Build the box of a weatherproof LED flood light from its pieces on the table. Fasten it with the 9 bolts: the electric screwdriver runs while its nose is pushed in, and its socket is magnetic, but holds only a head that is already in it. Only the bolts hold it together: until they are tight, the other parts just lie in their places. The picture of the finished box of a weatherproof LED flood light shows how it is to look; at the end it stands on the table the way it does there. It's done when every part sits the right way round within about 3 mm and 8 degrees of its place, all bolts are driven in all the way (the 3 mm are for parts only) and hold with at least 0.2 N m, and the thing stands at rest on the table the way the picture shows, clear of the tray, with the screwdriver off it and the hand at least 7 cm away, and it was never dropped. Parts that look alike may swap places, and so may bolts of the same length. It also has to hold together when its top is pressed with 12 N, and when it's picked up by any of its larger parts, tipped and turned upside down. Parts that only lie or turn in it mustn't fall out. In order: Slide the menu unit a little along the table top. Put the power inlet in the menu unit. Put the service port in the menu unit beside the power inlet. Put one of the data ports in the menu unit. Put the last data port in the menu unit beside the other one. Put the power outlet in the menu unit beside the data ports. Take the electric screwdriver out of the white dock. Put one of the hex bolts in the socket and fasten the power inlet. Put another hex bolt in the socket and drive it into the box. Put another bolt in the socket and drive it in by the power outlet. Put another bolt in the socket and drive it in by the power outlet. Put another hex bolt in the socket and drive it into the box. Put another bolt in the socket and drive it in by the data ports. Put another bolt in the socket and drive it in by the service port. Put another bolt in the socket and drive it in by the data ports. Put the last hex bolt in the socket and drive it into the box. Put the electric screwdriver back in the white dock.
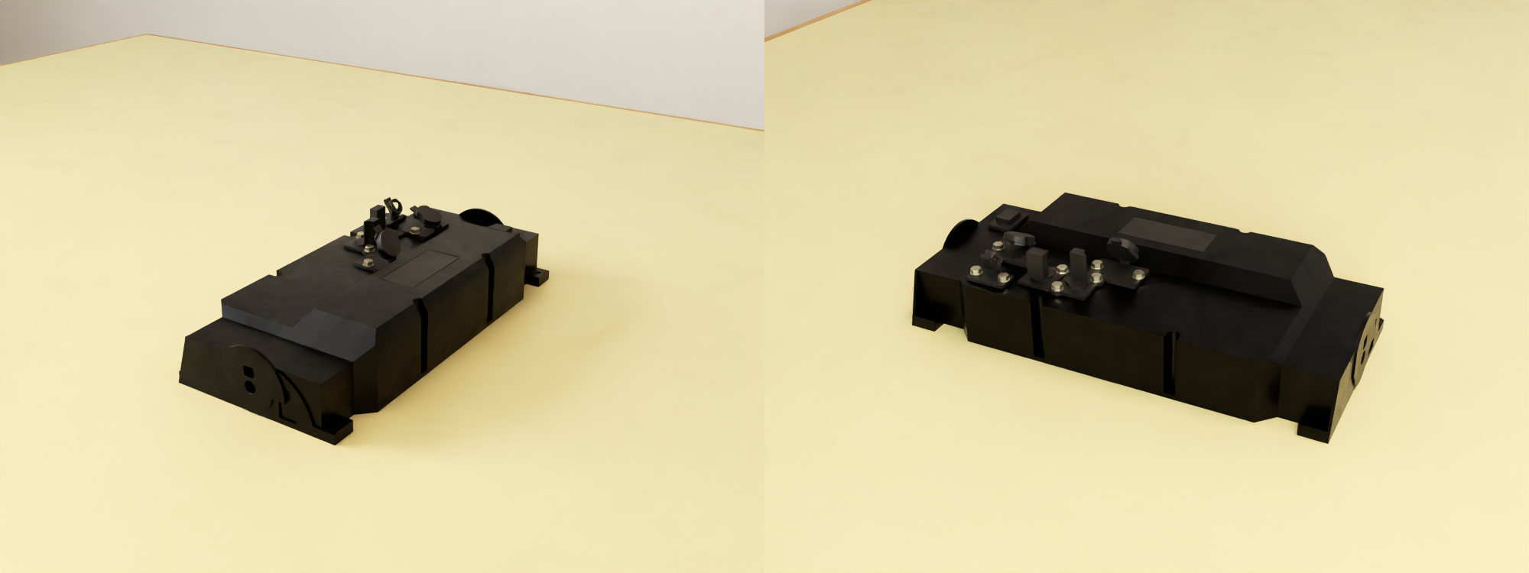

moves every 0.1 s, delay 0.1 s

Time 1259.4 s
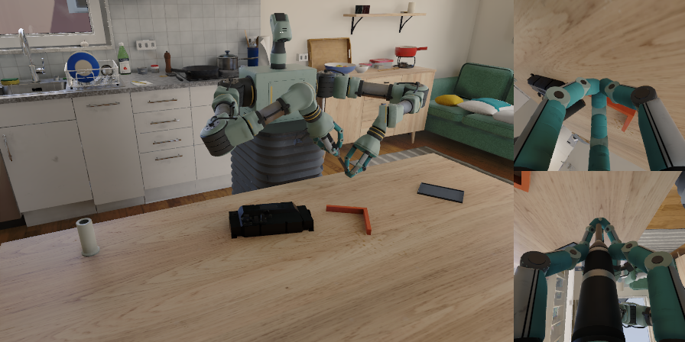C525 R564615544553581524506468594023t500479646i518509645m484508644e469595518 L582642552447581476574558533000t500507647i505497646m495497646e657587621

Rt502523488
R499499501500501500500t502523488
Rt502523488
Rt502523488
Rt502523488
Rt502523488
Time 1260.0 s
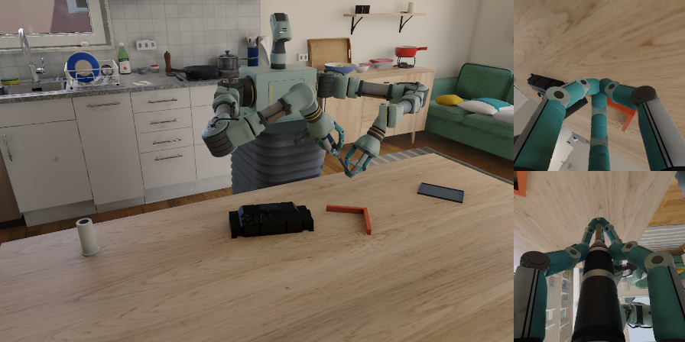C525 R565615544553581524510466593023t500479646i518509645m484508644e470596518 L582642552447581476574558533000t500507647i505497646m495497646e657587621

Rt502523488
Rt502523488
Rt502523488
Rt502523488
Rt502523488
Rt502523488
Rt502523488
Rt502523488
R497500501t502523488
R495502500t502523488
R494503500t502523488
R494503500t502523488
R496503501t502523488
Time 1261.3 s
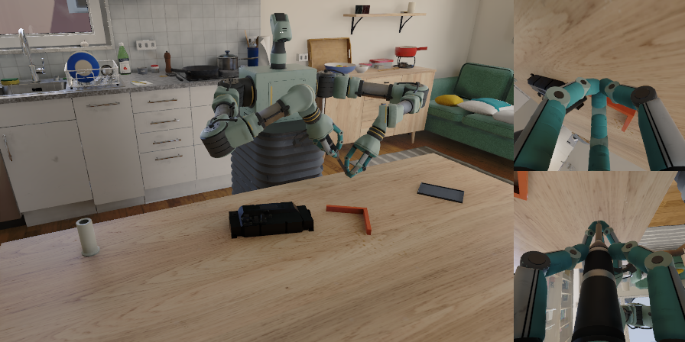C525 R563616544553581524510466593023t500479646i518509645m484508644e469596518 L582642552447581476574558533000t500507647i505497646m495497646e657587621

Rt502523488
Rt502523488
R499499500t502523488
Rt502523488
Rt502523488
Rt502523488
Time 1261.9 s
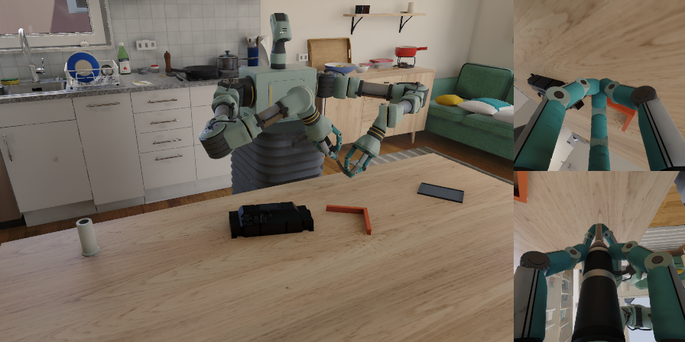C525 R563617544553581524510466593023t500479646i518509645m484508644e468597519 L582642552447581476574558533000t500507647i505497646m495497646e657587621

R499498501t502523488
Rt502523488
Rt502523488
R500499502t502523488
R501500503t502523488
R501501502t502523488
Rt502523488
Rt502523488
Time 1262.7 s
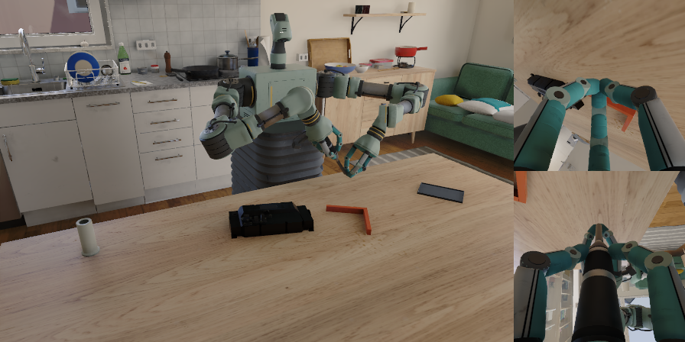C525 R563618545553581524510466593023t500479646i518509645m484508644e469598519 L582642552447581476574558533000t500507647i505497646m495497646e657587621

R500498500t502523488
R500498501t502523488 Lm519512486
Rt502523488
R499498502t502523488
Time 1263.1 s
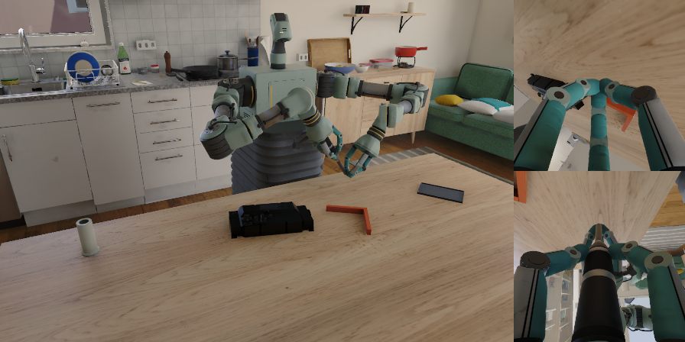C525 R564618544553581524510466593023t500479646i518509645m484508644e469598519 L582642552447581476574558533000t500507647i505497646m496497646e657587621

R499498503t502523488
R498498502t502523488
R498499501t502523488i473480479
R498500500t502522488
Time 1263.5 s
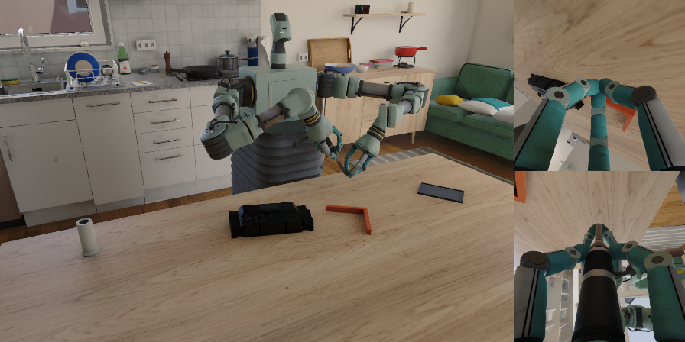C525 R564618545553581524510466593023t500479646i518509645m484508644e469598519 L582642552447581476574558533000t500507647i505497646m496497646e657587621

R498500499t502523488
R499499499t502523488
R500498499t502523488m519488488
R501497501t502523488
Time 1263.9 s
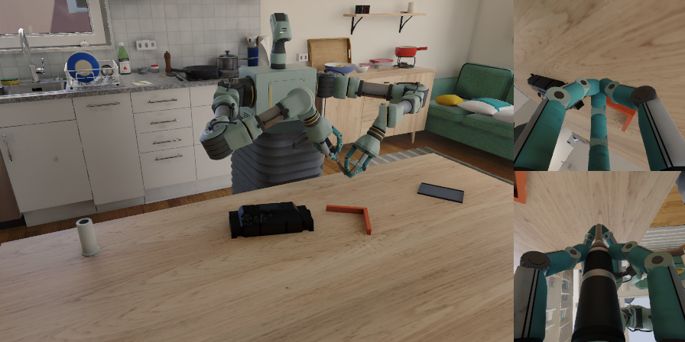C525 R563619544553581524510466593023t500479646i518509645m484508644e468598519 L582642552447581476574558533000t500507646i505497646m496497646e657587621

R501497502t502523488i474479480
R500498503t502523488i473479479
R499499502t502522488
R498500502t502522488
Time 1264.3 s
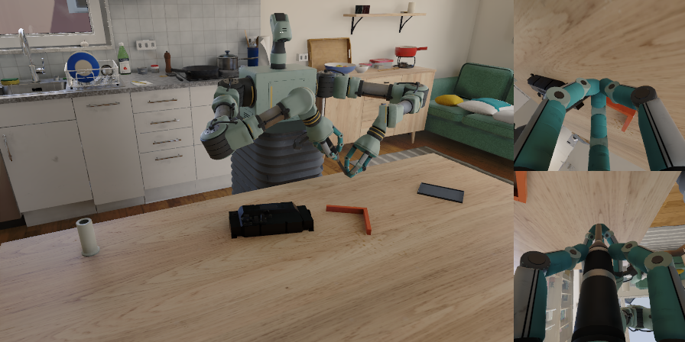C525 R564618544553581524510466593023t500479646i518509645m484507644e469598519 L582642552447581476574558533000t500507647i505497646m496497646e657587621

Rt502522489i474480480
Rt502523488
Rt502523488i474479479
Rt502523488
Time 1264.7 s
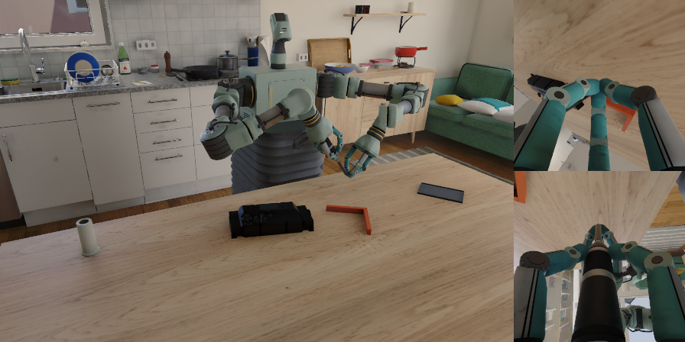C525 R564619545553581524510466594023t500478646i518509645m484507644e469598519 L582642552447581476574558533000t500507647i505497646m496497646e657587621

Rt502523488
Rt502523488m519489488
Rt502523488
Rt502523488
Rt502523488
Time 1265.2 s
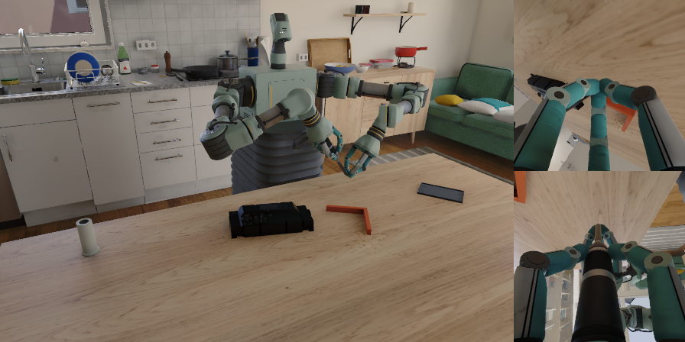C525 R564619545553581524510466593023t500478646i518509645m484507644e469598519 L582642552447581476574558533000t500507647i505497646m496497646e657587621

Rt502523488
Rt502523488
Rt502523488
R499498501t502523488
R498496500t502523488
R497493499t502523488
R495490498t502523488
R494488496t502523488i474479480
R493486494t502523488i475480481
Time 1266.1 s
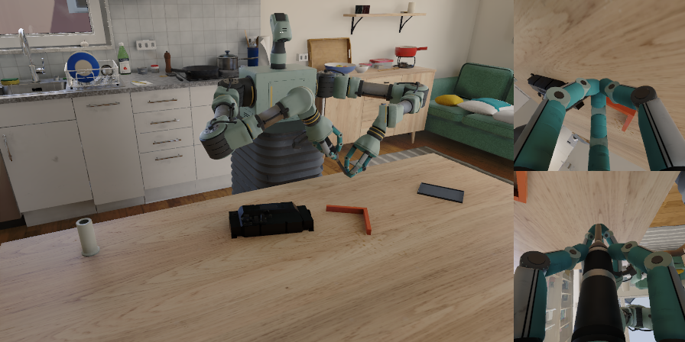C525 R563618544553581524510466593023t500478646i518509645m484507644e468597519 L582642552447581476574558533000t500507646i504497646m496497646e657587621

R494485490t502523488
R494485488t502523488i475480480
R496487489t502524487i474479480
R497490492t502524488
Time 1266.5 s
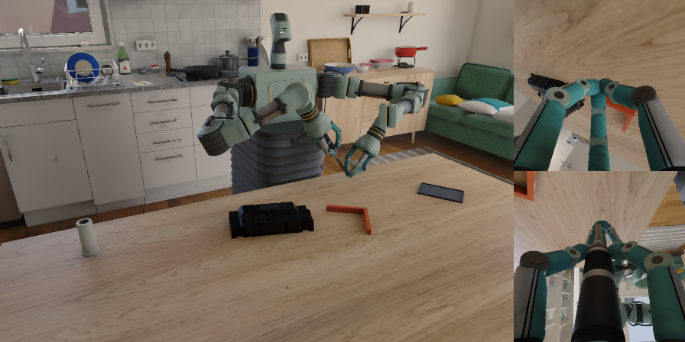C525 R561613541553581524510466593023t500478646i518509645m484507644e467594518 L582642552447581476574558533000t500506646i504497646m496497646e657587621

Rt502523488i475480480
Rt502523488i475480481
Rt502523488i475480480
Rt502524488i474479480
Rt502524488
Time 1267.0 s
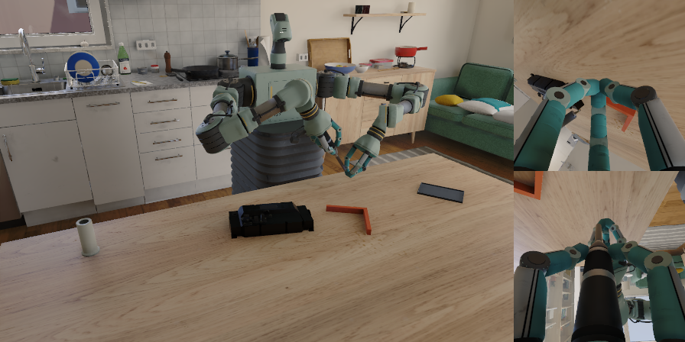C525 R561611539553581524510466593023t500479646i518509645m484507644e466593518 L582642552447581476574558533000t500507646i504497646m496497646e657587621

Rt502523488
Rt502523488i475480481
Rt502523488
Rt502524487i474480480
Rt502524487i474479480
Rt502524488
Rt502523488i475480480
Rt502523488
Rt502523488
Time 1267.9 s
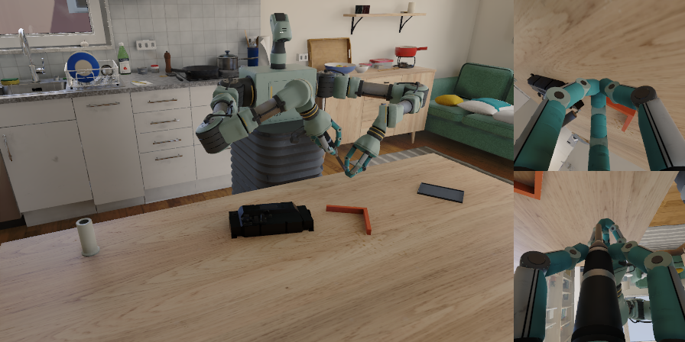C525 R561611539553581524510466593023t500478646i518509645m484507644e466593518 L582642552447581476574558533000t500507646i504497646m496497646e657587621

Rt502524487i474479480
Rt502524487
Rt502523488
Rt502523488i475480481
Rt502523488
Rt502524487i475480480
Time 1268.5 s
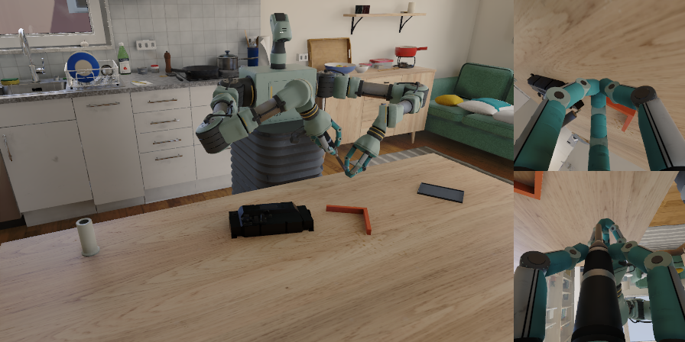C525 R561611539553581524510466593023t500478646i518509645m484507644e466593518 L582642552447581476574558533000t500507646i504497646m496497646e657587621

Rt502524487i474479480
Rt502524487
Rt502523488i475480480
Rt502523488i475480481
Rt502523488
Rt502524487i474479480
Rt502524487
Rt502523487
Rt502523488i475480481
Rt502523488
Rt502523488
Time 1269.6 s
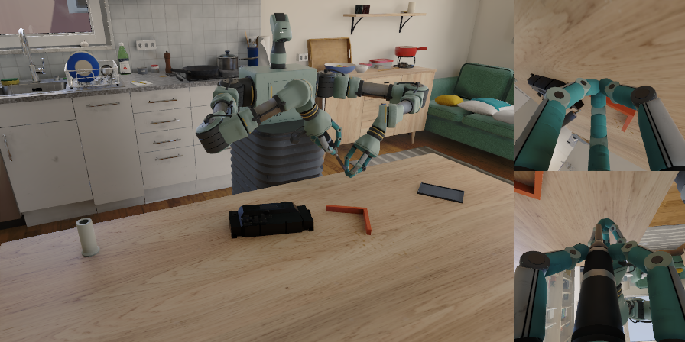C525 R561611539553581524510466593023t500479646i518509645m484507644e466593518 L582642552447581476574558533000t500507646i504497646m496497646e657587621

Rt502523488i474480480
Rt502523488
Rt502523488
Rt502523488i475480481
Rt502523488
Rt502523488
R498497500t502523488i475479480 L498498500499501500500t500484491i481512486m518512487
R496493498500500501500t502523488 L494496496497504501500t500490494i488508491m511508491
R490489494499500502500t502523488 L487492489494509503500t500500498i499501498m500501498
R480487487498501505500t502523488i475480481 L478488480489516505500t500505500i505497500m494498500
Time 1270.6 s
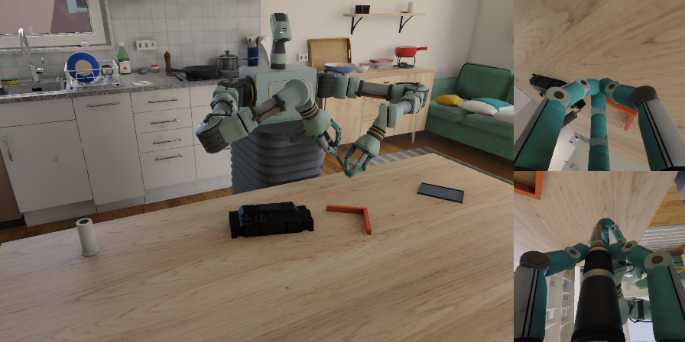C525 R560611538553582524510466593023t500479646i518509645m484507644e466592518 L581641551446581476575559530000t500507647i505497646m496497646e657587621

R469489478496501508500t502523488 L469484472484522506500t500505500i506497501m494497501
R460492469495501511500t502523488 L462482467480526508500t500506500i507496500m493496501
R454496464495501513500t502523488 L459480465477528509500t500505500i506497501m494497501
R451499463495501514500t502523488 L459481464475527509500t500506500i506497500m494497500
